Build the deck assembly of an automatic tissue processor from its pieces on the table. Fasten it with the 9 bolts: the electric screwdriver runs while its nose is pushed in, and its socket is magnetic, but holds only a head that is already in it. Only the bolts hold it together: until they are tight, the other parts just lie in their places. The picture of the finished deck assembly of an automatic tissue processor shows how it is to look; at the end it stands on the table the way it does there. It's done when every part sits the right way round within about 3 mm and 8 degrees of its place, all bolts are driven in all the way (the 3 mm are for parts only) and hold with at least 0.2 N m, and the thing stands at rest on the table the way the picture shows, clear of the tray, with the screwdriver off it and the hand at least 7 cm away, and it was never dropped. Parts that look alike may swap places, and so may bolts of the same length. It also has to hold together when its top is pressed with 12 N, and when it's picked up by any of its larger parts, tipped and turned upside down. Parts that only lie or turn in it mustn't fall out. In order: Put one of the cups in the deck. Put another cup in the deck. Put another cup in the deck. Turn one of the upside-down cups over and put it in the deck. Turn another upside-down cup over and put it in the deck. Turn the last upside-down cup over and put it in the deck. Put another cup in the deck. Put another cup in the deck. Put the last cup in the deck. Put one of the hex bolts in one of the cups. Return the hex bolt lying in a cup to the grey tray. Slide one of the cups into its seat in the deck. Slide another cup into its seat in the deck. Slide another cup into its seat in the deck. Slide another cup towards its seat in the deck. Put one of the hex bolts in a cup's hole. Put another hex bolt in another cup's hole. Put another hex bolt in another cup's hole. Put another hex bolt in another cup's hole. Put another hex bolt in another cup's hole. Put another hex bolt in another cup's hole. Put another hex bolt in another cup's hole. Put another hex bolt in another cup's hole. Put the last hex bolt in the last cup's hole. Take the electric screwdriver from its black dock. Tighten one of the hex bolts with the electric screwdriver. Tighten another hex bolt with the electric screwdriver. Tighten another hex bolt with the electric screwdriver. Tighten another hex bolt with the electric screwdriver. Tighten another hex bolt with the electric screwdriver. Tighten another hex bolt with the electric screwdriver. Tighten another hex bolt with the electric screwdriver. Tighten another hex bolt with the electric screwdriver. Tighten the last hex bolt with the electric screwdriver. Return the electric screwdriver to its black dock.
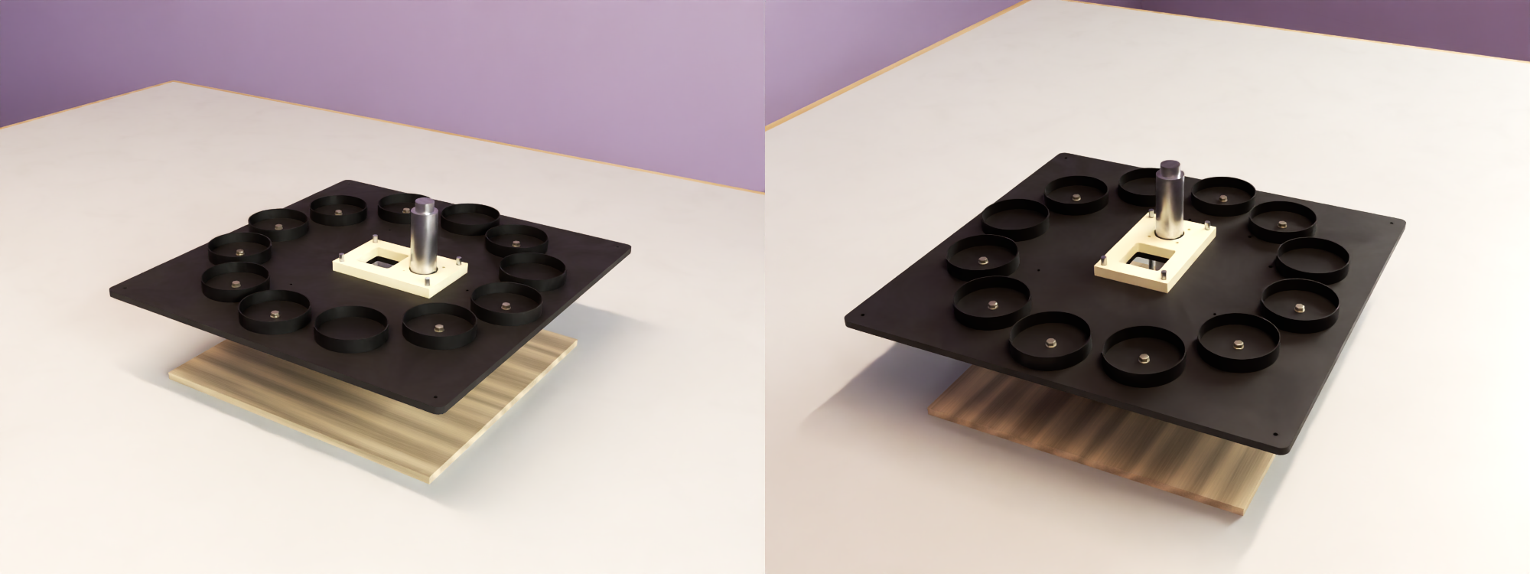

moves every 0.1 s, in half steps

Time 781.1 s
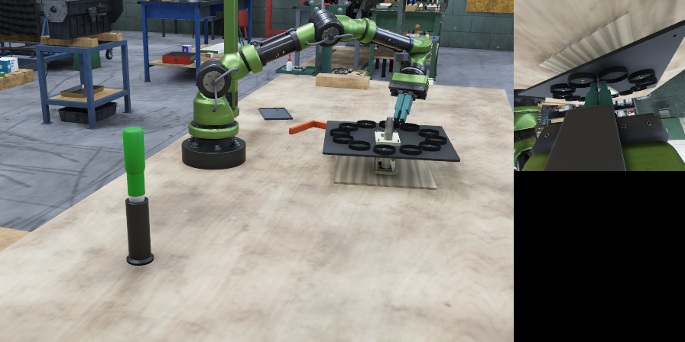C519 R596598639469575441588500453006e545539642

hold
hold
R499500498
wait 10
R500500500500500500514
R500500500500500500509
hold
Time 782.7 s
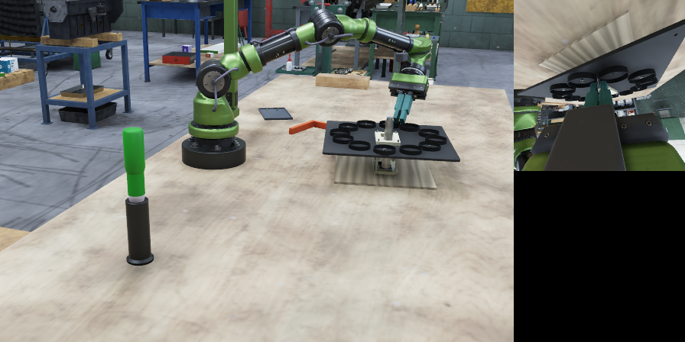C519 R596597639469575441588500453006e544538642

hold
hold
R502498499
R502494499500498500500
R501492502502496499500
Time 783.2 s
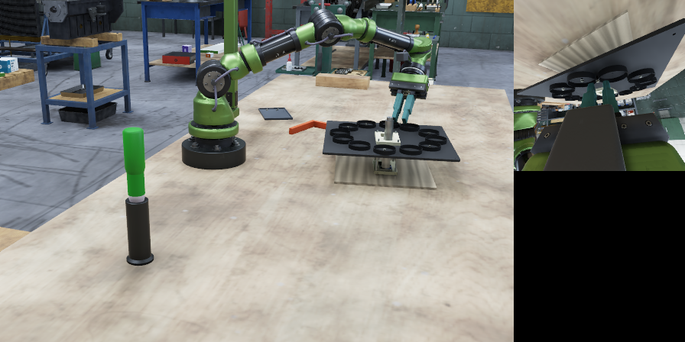C519 R596597639469575441589500453015e544538642

R500490500506490498500
R500490500509478497500
R500492500513466495506
R501496502519456494500
R501498504525448493500
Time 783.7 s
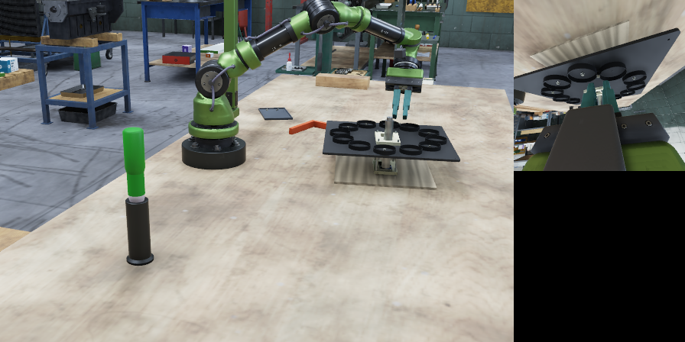C519 R596595639487582444597500477020e539528633

R502498506528444497500e466458427
R501500504528442501500
R501502502528440503500
R501502504527440505500
R501502504527438510500e478500436
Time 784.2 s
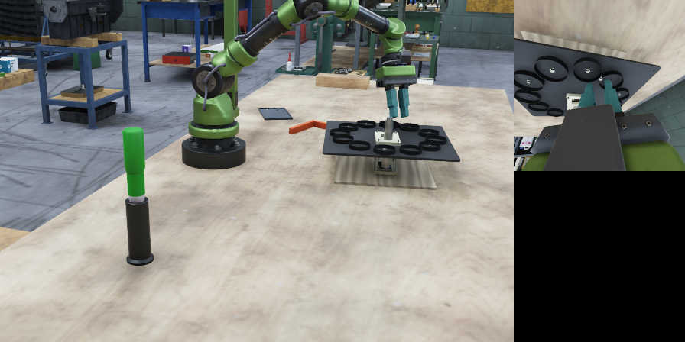C519 R597595640511594468594500533021e530519614

R503502503526436514500
R503504503525436517500
R503506503523438518500
R503506501519446519500
R501504502514456516500
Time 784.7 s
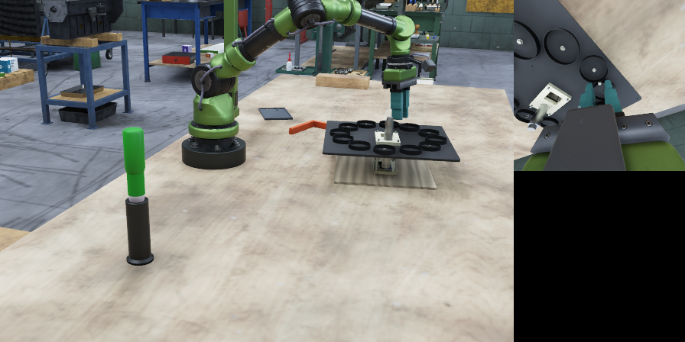C519 R598596641506600496561500580021e529524603

R501504502508470512500e513522494
R501504502504482507500
hold
hold
hold
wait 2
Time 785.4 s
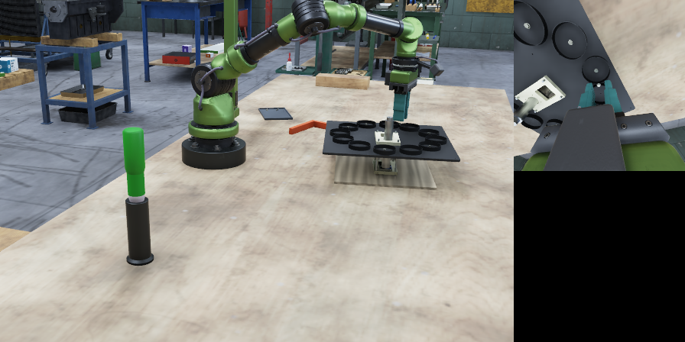C519 R598597641500600501547499588021e531527602

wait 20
R500500500500500500494
R500504500
R497510499498500501492
R497512499
R498510501
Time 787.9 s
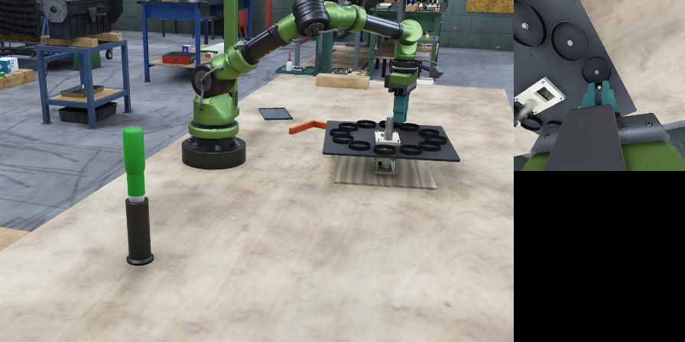C519 R597599641500600500548500588013e532528602

R501508502
R500506500
hold
hold
R500500500500500500487
hold
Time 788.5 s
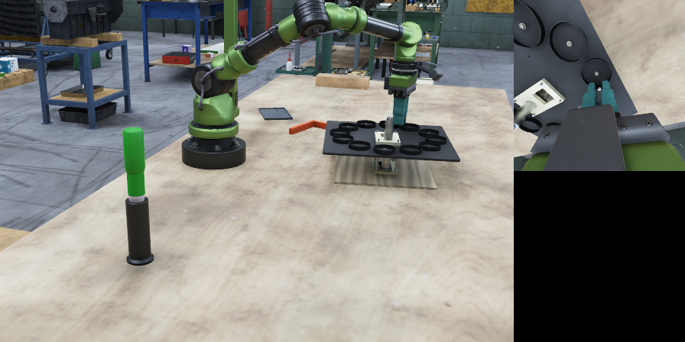C519 R597600641500600500547500588012e532528602

hold
hold
hold
hold
hold
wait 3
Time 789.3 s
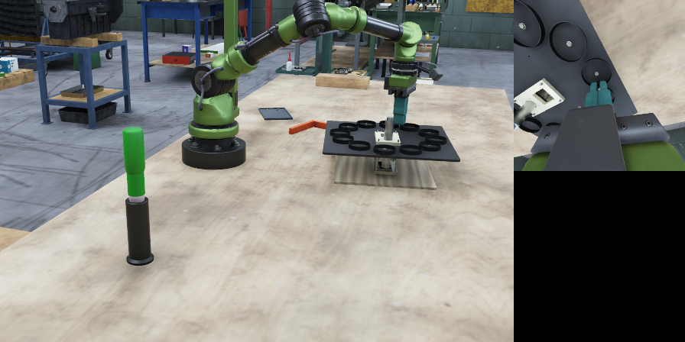C519 R597600641500600500547500588005e532528602

hold
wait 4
R500496500
R500492500
R499486498
R498480494
